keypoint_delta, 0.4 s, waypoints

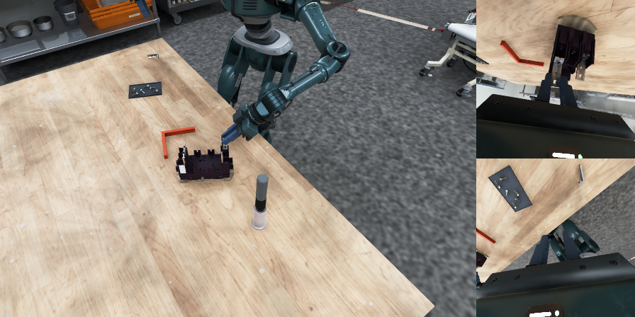R -394 606 1380, 26 97 1, -5 0 100, 28. L -43 754 766, -71 71 -4, 6 1 -100, 17. Base. Camera 1654, 0 75 67, 100 0 0

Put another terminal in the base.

R500500500 L498510501501502516503503483 B500500500
